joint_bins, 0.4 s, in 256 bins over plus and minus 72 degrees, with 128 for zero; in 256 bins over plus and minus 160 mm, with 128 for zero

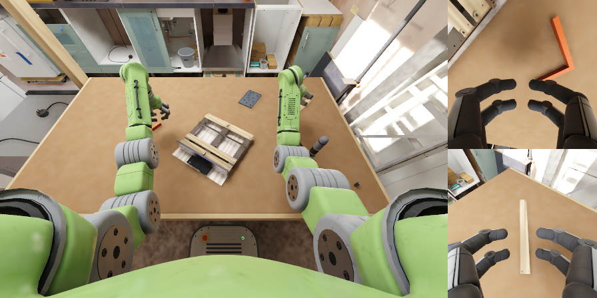R joints 5 51 -11 77 1 -98 158, 754 -382 913, 47 -53 -71, -74 -67 0, 42, tips 18 -29 131, 18 29 131, -18 28 130, -18 -29 130. L joints 13 30 45 36 47 -130 -39, 653 326 865, 12 2 -99, -28 96 -2, 17, tips 18 17 131, 18 -17 131, -18 -17 131, -18 17 131. Torso joints 614. Base. Head 0 58. Camera 104 0 1446, 53 0 -85, 0 -100 0

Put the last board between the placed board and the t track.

129 123 124 120 118 148 128 85 128 128 128 128 128 128 128 128 128 128 128 128 128 128 128 128 128 128 128 36 128 128 128 128 128 128 128 128 128 128 128 128 128 128 128 128 128 128
